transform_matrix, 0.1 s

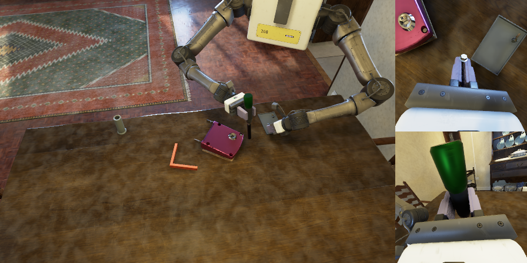R 601 -2 325, 59 78 18, 80 -59 -5, 29. L 438 98 91, -20 -59 -78, -81 55 -20, 5. Base. Camera 1345 87 1095, -59 -24 -77, -37 93 -1
right matrix: -0.068 0.802 0.593 0.601 -0.178 -0.595 0.784 -0.002 0.982 -0.052 0.183 0.325; gripper: 0.029
left matrix: -0.546 -0.812 -0.204 0.438 -0.593 0.548 -0.590 0.098 0.591 -0.201 -0.781 0.091; gripper: 0.005
base: 0.000 0.000 0.000

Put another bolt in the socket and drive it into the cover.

right matrix: -0.047 0.799 0.599 0.588 -0.149 -0.599 0.787 0.041 0.988 -0.052 0.147 0.328; gripper: 0.018
left matrix: -0.390 -0.901 -0.188 0.471 -0.541 0.390 -0.745 0.101 0.745 -0.189 -0.640 0.098; gripper: 0.000
